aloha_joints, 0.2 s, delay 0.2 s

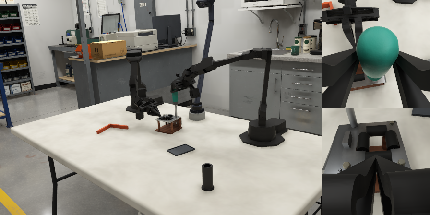R joints 45 16 122 95 46 -131, 271 -52 83, -14 87 -47, 99 16 0, 0. L joints 59 -4 109 44 39 121, 222 34 225, -4 -77 -64, -100 4 1, 34. Camera 1430 1217 632, -65 -70 -28, -72 69 -6
[1.025, -0.077, 1.907, 0.764, 0.674, 2.111, 0.51, 0.785, 0.274, 2.129, 1.661, 0.807, -2.278, 0.00]

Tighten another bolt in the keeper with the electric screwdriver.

[1.025, -0.075, 1.907, 0.765, 0.674, 2.110, 0.36, 0.785, 0.274, 2.129, 1.661, 0.807, -2.278, 0.00]
